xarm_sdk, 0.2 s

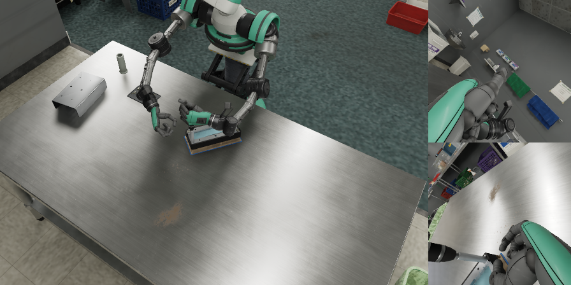R 718 113 108, -26 93 -26, 91 14 -40, 7, tips 17 31 106, 18 62 108, 6 44 74, -10 40 66, -21 39 59. L 680 141 265, -37 -93 7, -92 35 -18, 0, tips 66 -95 79, 22 -41 72, 5 -39 72, -11 -36 70, -28 -42 72. Base. Camera 1542 853 1349, -53 -35 -77, -54 84 -1
right.set_servo_cartesian([718.2, 113.1, 108.4, -123.4, -61.4, 45.9])
right.set_gripper_position(59)
right.move_thumb(17.4, 31.4, 106.5)
right.move_index(18.0, 62.5, 107.9)
right.move_middle(6.4, 43.7, 74.2)
right.move_ring(-9.5, 39.9, 66.1)
right.move_little(-20.8, 38.8, 59.5)
left.set_servo_cartesian([680.2, 140.5, 265.4, -68.6, -78.6, 137.2])
left.set_gripper_position(0)
left.move_thumb(66.5, -94.6, 79.4)
left.move_index(22.2, -40.8, 72.4)
left.move_middle(5.0, -39.0, 71.6)
left.move_ring(-10.9, -36.2, 70.1)
left.move_little(-28.5, -41.6, 72.4)
base.move(0.0, 0.0, 0.0)

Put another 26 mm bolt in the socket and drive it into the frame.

right.set_servo_cartesian([719.2, 113.5, 107.4, -123.2, -61.3, 45.8])
right.set_gripper_position(58)
right.move_thumb(17.5, 31.2, 106.5)
right.move_index(18.1, 62.3, 107.8)
right.move_middle(6.3, 43.8, 73.7)
right.move_ring(-9.6, 39.8, 65.5)
right.move_little(-20.6, 38.8, 59.5)
left.set_servo_cartesian([682.5, 141.8, 259.3, -66.0, -78.8, 134.6])
left.move_thumb(63.5, -96.2, 79.2)
left.move_index(21.5, -41.3, 68.9)
left.move_middle(5.0, -40.6, 67.0)
left.move_ring(-11.1, -37.9, 65.5)
left.move_little(-28.6, -42.1, 71.2)
base.move(0.1, 0.0, 0.0)
